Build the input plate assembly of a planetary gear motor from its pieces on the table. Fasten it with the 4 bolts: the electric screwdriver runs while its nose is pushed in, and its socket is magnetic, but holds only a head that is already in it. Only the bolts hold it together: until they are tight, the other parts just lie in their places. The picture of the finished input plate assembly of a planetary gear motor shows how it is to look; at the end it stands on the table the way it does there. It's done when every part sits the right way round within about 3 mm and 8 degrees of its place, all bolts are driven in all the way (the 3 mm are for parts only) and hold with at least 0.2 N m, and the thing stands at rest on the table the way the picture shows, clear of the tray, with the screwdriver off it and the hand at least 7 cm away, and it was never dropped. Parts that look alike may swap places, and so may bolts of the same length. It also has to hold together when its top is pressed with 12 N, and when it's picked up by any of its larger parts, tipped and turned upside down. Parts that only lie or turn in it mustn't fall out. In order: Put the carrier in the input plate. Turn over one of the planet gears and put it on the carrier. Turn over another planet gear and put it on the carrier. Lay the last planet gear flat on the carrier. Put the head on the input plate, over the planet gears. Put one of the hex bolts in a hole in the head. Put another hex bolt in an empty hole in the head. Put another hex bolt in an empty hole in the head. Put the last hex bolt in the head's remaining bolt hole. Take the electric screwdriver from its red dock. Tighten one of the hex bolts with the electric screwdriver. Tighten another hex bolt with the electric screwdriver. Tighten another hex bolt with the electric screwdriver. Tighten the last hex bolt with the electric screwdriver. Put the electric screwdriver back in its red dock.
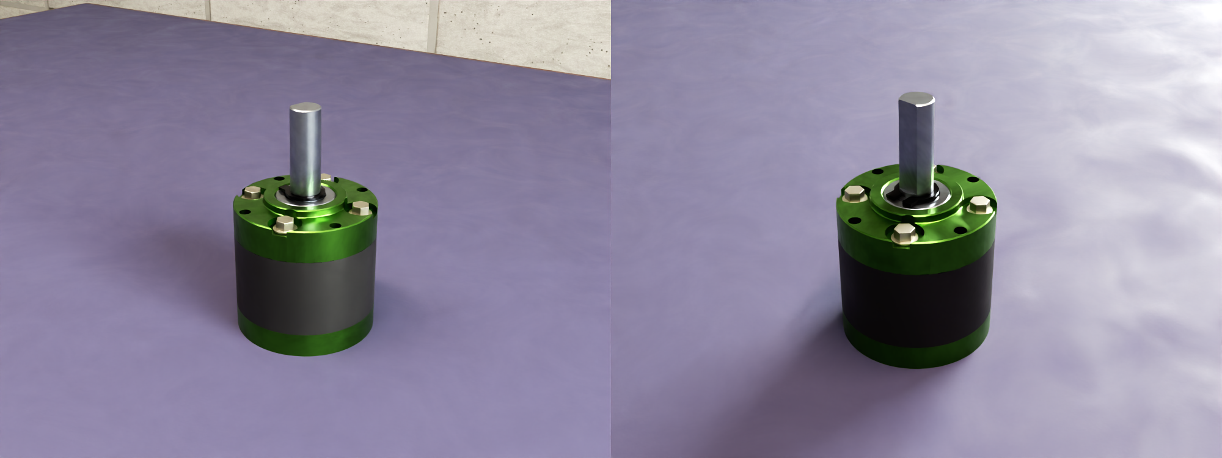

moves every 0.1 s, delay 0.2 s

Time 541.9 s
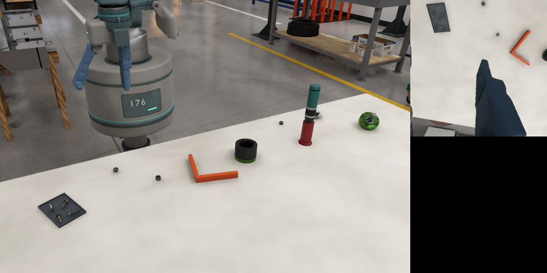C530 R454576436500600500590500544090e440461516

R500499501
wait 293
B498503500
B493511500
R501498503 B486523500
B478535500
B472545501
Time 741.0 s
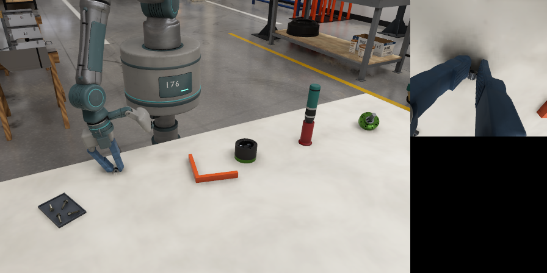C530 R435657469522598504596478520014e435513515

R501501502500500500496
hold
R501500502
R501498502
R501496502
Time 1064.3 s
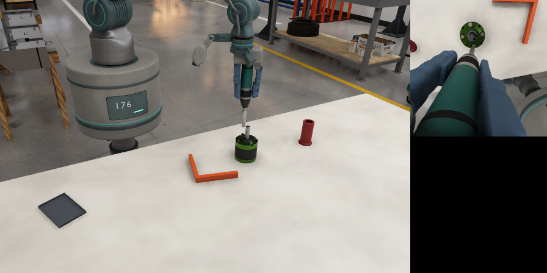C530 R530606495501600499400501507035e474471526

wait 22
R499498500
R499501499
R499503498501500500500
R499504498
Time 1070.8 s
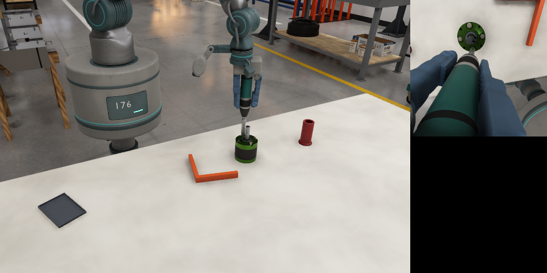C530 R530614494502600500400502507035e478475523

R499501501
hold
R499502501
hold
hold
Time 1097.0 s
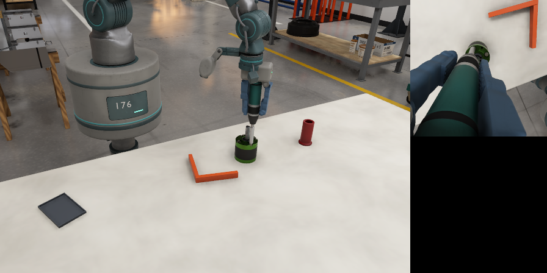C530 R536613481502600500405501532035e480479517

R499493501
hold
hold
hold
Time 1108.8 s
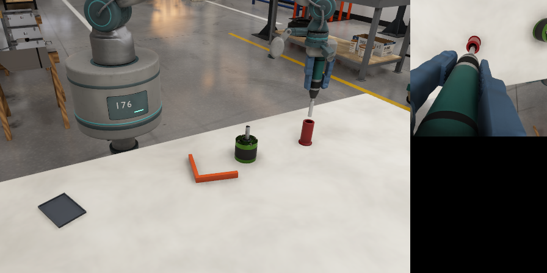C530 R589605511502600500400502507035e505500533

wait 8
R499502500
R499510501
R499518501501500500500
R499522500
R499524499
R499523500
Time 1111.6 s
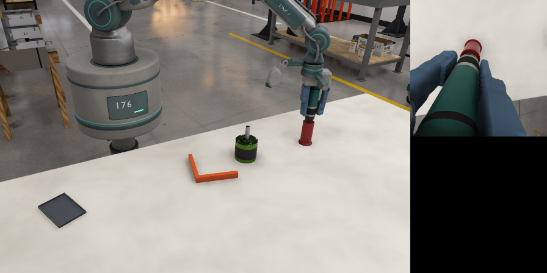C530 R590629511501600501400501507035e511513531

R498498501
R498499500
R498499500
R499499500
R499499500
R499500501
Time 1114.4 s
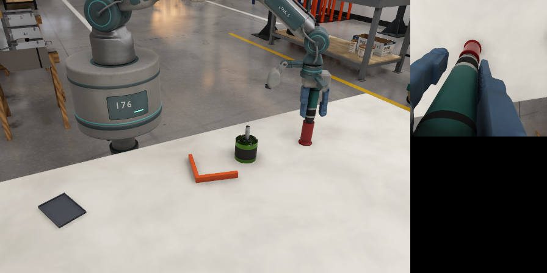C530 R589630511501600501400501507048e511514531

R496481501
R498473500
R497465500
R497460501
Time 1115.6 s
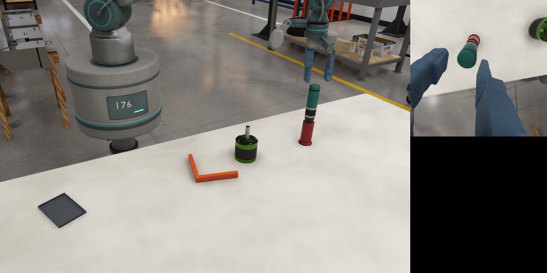C530 R588598511502600501400502507048e502496533

hold
hold
hold
hold
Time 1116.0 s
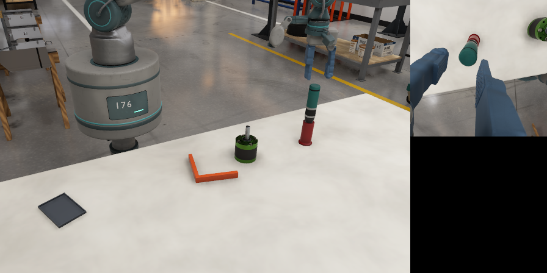C530 R588597511501600501400501507048e502496534

hold
hold
hold
hold
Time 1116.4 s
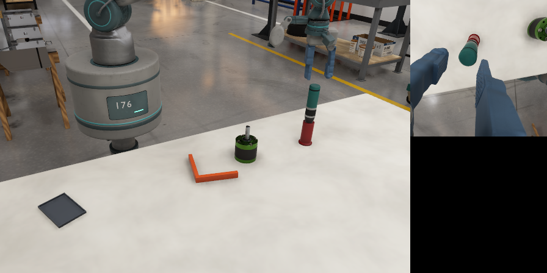C530 R588597511501600501400501507048e502496534

hold
hold
hold
hold
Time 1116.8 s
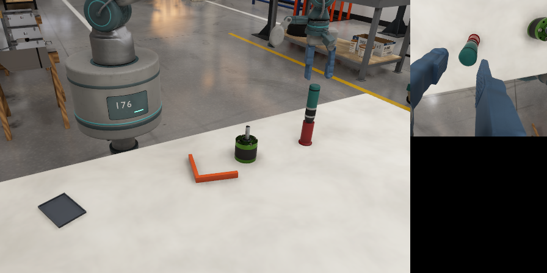C530 R588597511501600501400501507048e502496534

done
